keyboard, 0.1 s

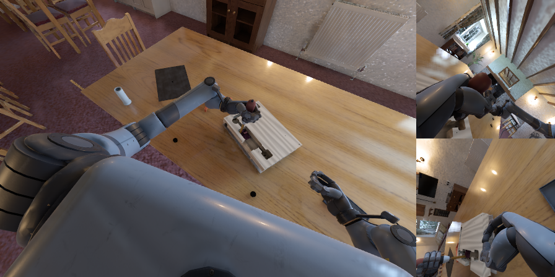R 378 526 124, -75 -1 67, 55 57 62, 0, tips 18 39 107, 24 50 109, 6 43 72, -13 41 64. L 176 434 294, 33 -4 -94, -94 4 -33, 0, tips 38 -59 104, 24 -37 71, 6 -36 70, -12 -32 64. Base. Head 21 62. Camera 648, 0 88 47, 100 0 0

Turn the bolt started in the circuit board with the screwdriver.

L> f1 s2 middle 0 1 -1
